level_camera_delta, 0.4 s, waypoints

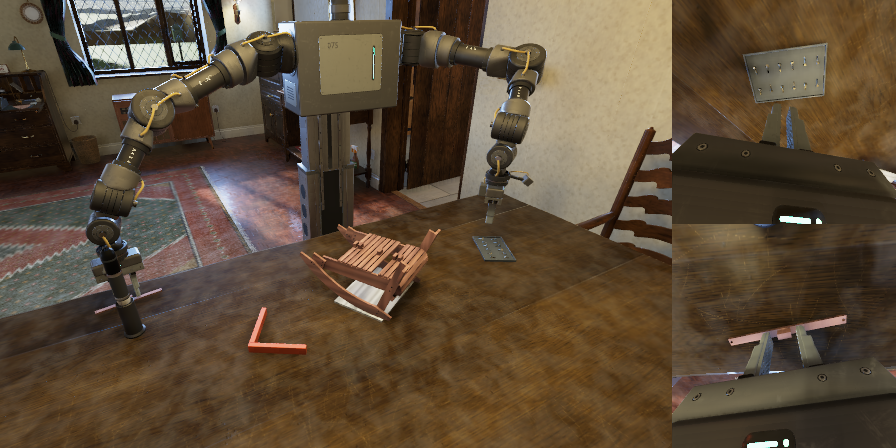R -574 635 812, 0 100 0, -81 0 -58, 34. L 475 550 1059, 0 100 0, -40 0 -92, 10. Base. Camera 657, -1 47 88, 100 2 0

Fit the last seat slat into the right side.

R499503500500500500500 L500500500500500500501 B500500500
